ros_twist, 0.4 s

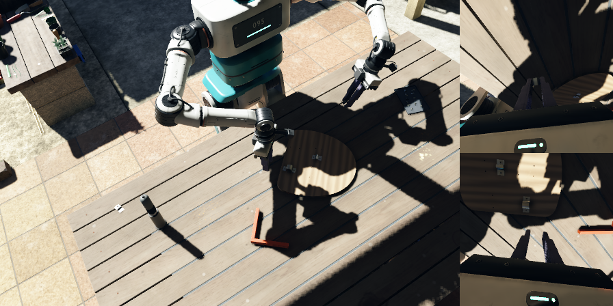R 442 -179 90, 0 1 -100, 62 -78 0, 33. L 375 264 79, -11 -41 -91, 96 -28 1, 21. Base. Camera 1113 -584 1287, -54 21 -81, 51 85 -12

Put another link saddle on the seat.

right_twist: {linear: {x: -0.087, y: -0.218, z: 0.004}, angular: {x: -0.01, y: 0.00, z: -0.15}}
right_gripper: {position: 0.039}
left_twist: {linear: {x: 0.013, y: -0.176, z: -0.001}, angular: {x: 0.67, y: -0.49, z: -1.49}}
left_gripper: {position: 0.000}
cmd_vel: {linear: {x: 0.000, y: 0.000}, angular: {z: 0.000}}
